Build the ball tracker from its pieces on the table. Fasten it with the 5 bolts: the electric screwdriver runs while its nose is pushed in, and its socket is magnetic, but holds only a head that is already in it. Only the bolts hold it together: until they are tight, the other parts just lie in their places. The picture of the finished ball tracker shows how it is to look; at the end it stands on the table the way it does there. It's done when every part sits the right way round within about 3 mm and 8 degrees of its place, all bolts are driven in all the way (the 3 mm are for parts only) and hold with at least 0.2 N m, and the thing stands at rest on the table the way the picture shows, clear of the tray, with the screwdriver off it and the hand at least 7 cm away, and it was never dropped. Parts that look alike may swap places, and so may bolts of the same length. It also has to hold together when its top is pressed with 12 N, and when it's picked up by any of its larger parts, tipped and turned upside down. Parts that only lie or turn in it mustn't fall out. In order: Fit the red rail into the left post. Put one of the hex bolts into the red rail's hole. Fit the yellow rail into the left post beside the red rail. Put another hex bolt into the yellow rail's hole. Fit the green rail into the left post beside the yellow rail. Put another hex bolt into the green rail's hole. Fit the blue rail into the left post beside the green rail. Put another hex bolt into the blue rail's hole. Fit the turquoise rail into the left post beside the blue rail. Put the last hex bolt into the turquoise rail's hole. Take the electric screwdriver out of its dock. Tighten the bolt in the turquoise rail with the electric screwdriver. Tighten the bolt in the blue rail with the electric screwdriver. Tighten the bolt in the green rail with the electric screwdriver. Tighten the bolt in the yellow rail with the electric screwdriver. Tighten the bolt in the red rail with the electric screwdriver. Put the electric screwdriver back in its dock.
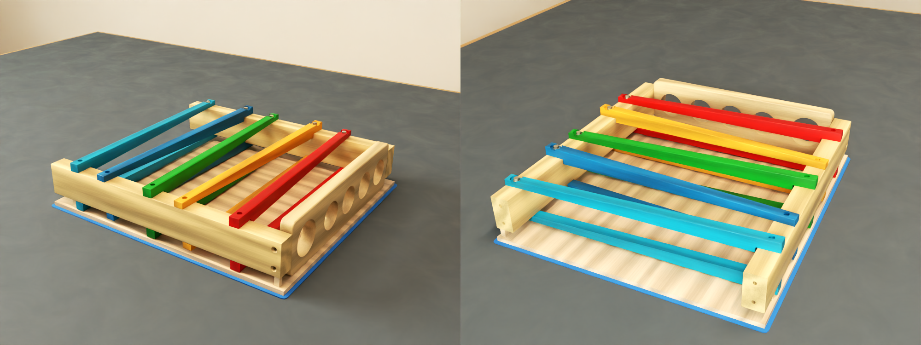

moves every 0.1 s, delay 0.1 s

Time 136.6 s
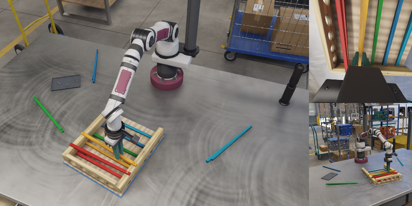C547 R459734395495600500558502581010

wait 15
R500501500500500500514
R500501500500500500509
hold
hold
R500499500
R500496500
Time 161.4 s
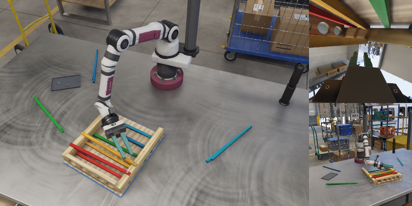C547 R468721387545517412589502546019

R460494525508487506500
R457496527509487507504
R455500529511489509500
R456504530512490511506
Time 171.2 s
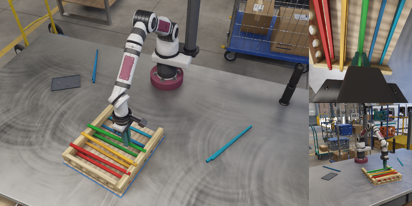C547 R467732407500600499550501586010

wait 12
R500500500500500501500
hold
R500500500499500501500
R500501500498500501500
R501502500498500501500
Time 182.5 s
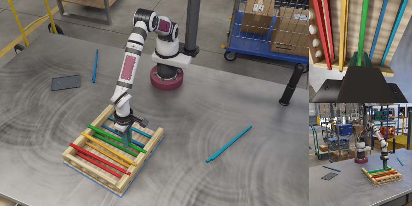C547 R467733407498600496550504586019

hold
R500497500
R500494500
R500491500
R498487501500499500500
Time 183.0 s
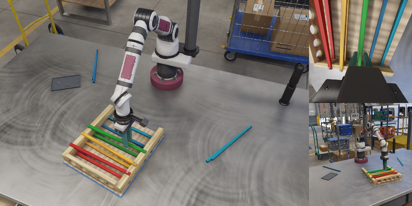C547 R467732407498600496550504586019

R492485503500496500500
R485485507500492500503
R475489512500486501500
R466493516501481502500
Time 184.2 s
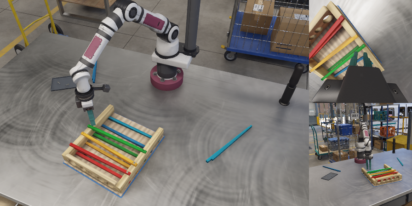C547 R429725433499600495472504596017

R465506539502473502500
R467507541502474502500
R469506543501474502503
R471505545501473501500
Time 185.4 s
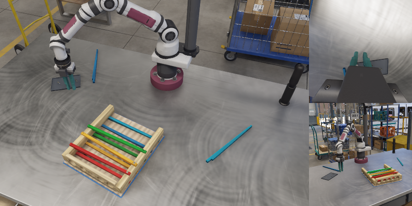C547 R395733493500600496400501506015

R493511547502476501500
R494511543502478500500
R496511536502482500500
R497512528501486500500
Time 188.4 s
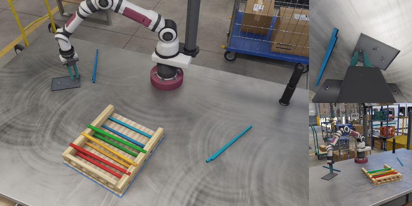C547 R391743522501600499411501455015

R500503500500499500496
R500504500500499500500
R500505500500498500500
R500505500
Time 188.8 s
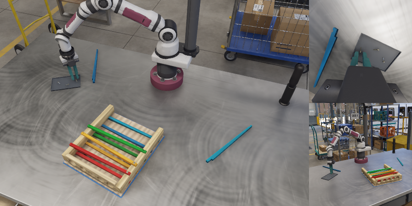C547 R391744522501600499411501454011

R500504501
R500503500
hold
hold
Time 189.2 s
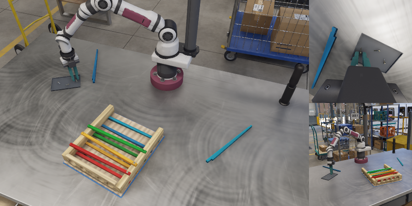C547 R391746522501600499412501453011

R501500500500500500489
hold
R500500500
hold
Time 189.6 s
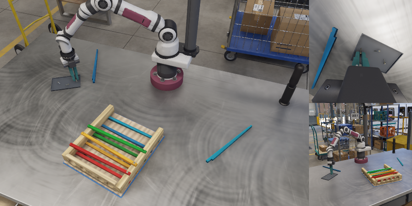C547 R392746522501600499412501453006

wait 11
R500497500
R500494498499501499500
R500491492498504498500
R501487484496507496500
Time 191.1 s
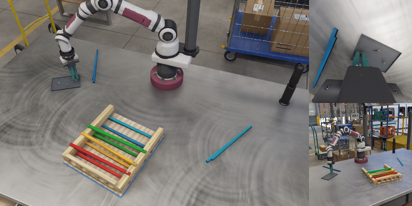C547 R392744522502600498411501454006

R502484473494512492500
R503484463492517489500
R505485455491521487500
R507485450491522485500
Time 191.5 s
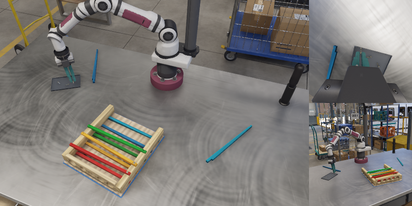C547 R392738509513598487404509474006

R509486448492523483500
R512488448493523481500
R515488449493523480500
R516488450494523479500
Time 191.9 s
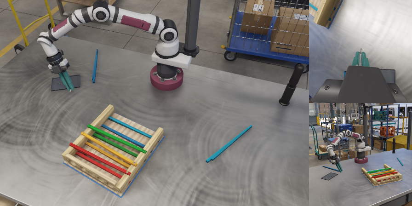C547 R397732486529591470406532505006

R519489450496523478500
R522491450498523478500
R524492451499522477500
R525492452500521475500
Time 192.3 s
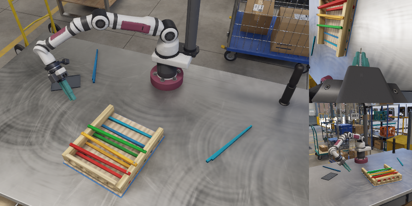C547 R405727464543578454427560533006

R527493454501521474500
R529494456502521475500
R533493457502520474500
R536492458503519474500
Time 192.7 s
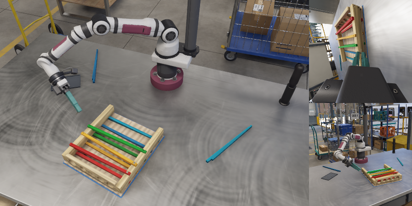C547 R417724443552561440468579552006

R538492460505518473500
R539493464506518473500
R539493466506517473500
R540494468506516472500
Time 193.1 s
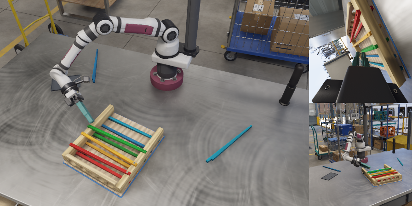C547 R433720426555544429516578560006

R541495469507516472500
R542497471507516472500
R544499473507515472500
R546500475508514472500
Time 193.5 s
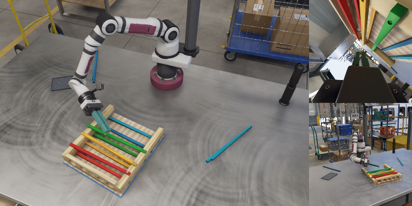C547 R451718412551529419559557557006

R547502478508513473500
R547503481507513475500
R543505484507511477500
R538506487506509480500
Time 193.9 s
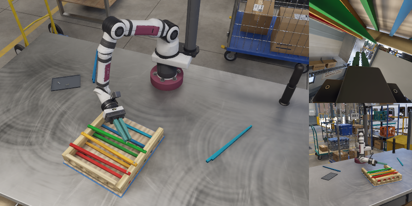C547 R471719402543519412586522547006

R530508492505507484500
R521509495503506489500
R512510497502503494500
R506510499501501497500
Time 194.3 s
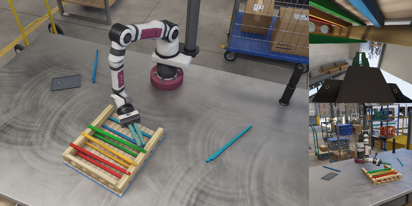C547 R482722398538515409592501538006

R503507500
R501504500
R500502500
hold
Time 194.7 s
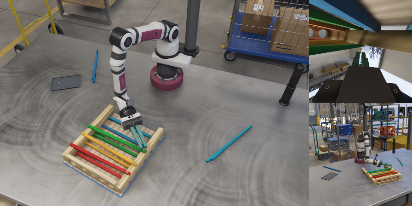C547 R483725398537515409593499538006

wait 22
R500501500
R500502500
R500502500
R500502500
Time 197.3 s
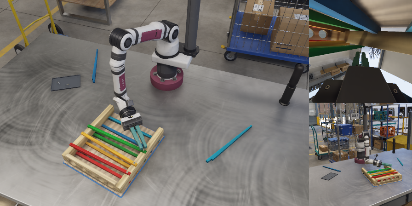C547 R483725398538515409593499538006

R500502500
R500502500
R500502500
R500502501
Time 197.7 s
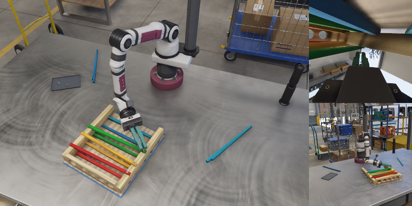C547 R483726398538515409593499538006

R500502501
R500502500
R500503500
R500500500
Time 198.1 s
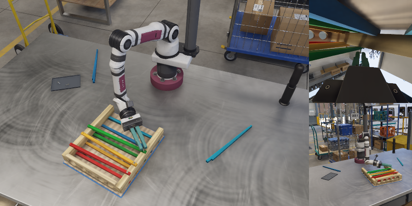C547 R483726398538514408593499538006

hold
hold
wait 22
R500499501
hold
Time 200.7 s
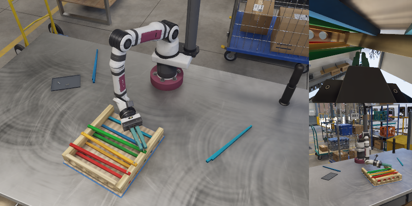C547 R483726398537515409593499538006

R500500500
R500501499
hold
hold
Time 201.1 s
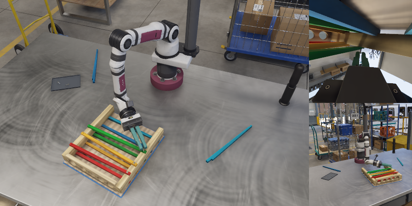C547 R483726398538515409593499538006

hold
R500501500
R500501501
R499501501
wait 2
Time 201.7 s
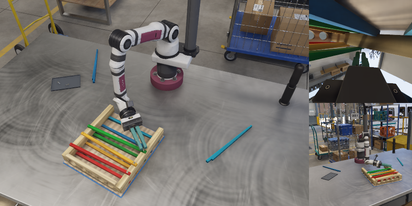C547 R483727398537515409593499538006

hold
R500500499
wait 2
R501501500
hold
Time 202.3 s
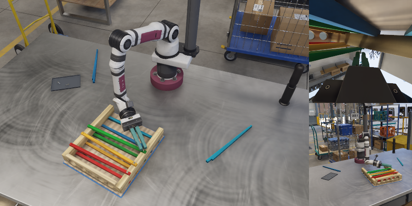C547 R483727398537515409593499538006

R500502500
R500502500
R500502500
R500502500
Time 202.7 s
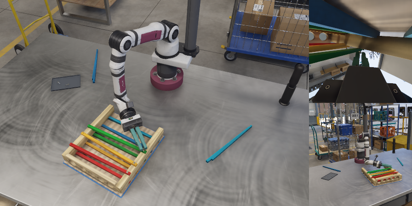C547 R483728398538515409593499538006

R500502500
R500502500
R500502500
hold
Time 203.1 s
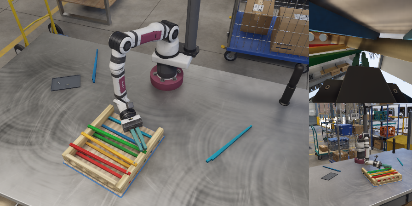C547 R483728398538515409593499538006

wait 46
R500501501
hold
R500501501
hold
hold
hold
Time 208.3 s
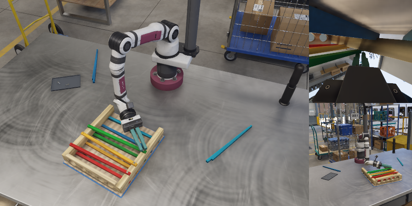C547 R483729398537515408593499538006

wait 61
R500501501500500500514
R500501501500500500508
hold
R500500500
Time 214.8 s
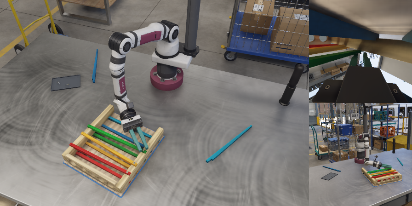C547 R483729398537515408593499538019

R500498500
R500496500
R498493500501500500500
R495489501501499500500
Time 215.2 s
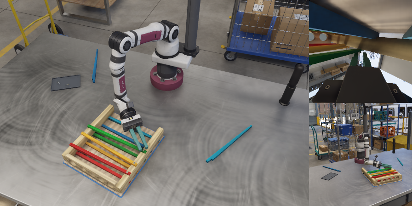C547 R483728398537515408593499538014

R487488505502498500504
R477489510503497499500
R468492515505496499503
R460495519507495499500
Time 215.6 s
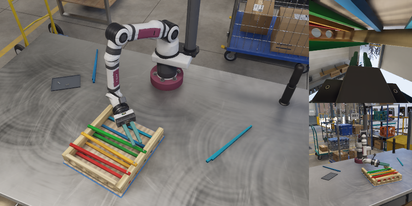C547 R475723402541518411591497541018

R457497524508494499500
R456499528509494499500
R456501530509495500500
R457502532510496501505
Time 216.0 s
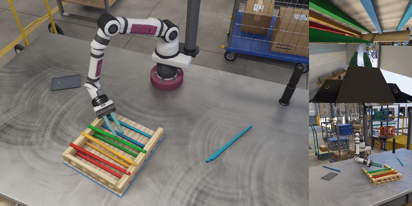C547 R456722413549528417587490548017

R459502534511497502503
R461502536512497502500
R462502538512497502500
R464502540512498503500
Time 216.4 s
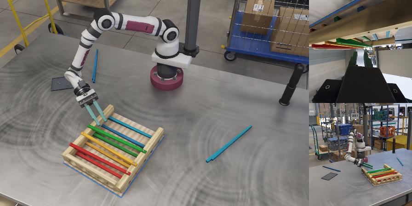C547 R439723429552542426585483550020

R467502542513499504503
R469504543513499504500
R470505543513500505504
R472505545514501506500
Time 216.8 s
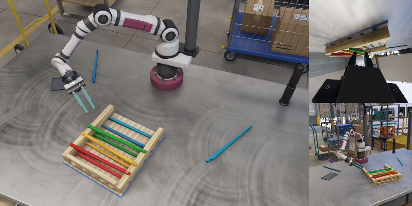C547 R424724448550558436585478547024

R476505547515501506500
R479506549515502506500
R482506551515503507503
R485505552515503507500
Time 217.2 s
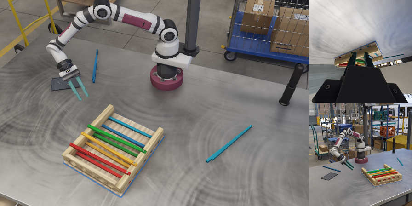C547 R414726470542575449589477539027

R488505553515504507500
R490504552516505508500
R493505552516505509500
R497507554516505509500
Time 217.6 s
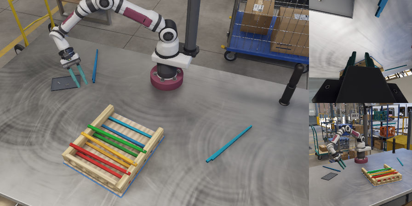C547 R409728493530589464594480527027

R500509554516506509500
R502509553515506510500
R505509550515506510500
R508510547514506509500
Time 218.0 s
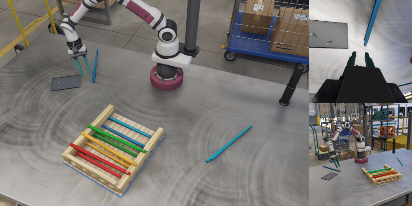C547 R410732517514598483598489514027

R509511541512506508500
R508511534510505507500
R507511524508503505500
R505511514505502503500
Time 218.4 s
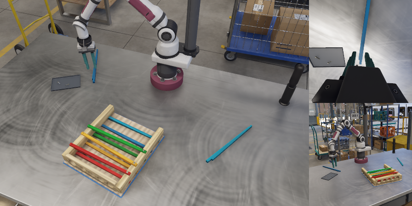C547 R413737533501600498600499505027

R503509507503501502500
R501506502
R501503500
hold
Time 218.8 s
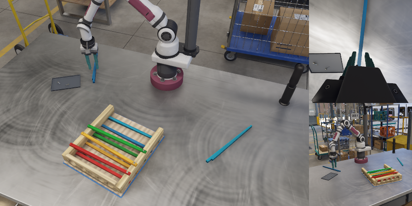C547 R414740536499600501600501504027

R500500500
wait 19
R500502500
R500505500500500500503
R500509500
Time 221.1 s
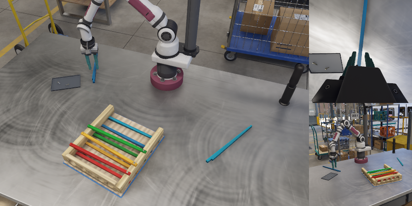C547 R414740536499600501600501504027

R500511500500500500495
R500510500
R500509500500500500491
R500506500
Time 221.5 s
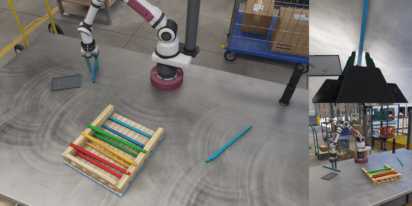C547 R414745536499600501600501504026

R500503500
hold
hold
R500500500500500500479
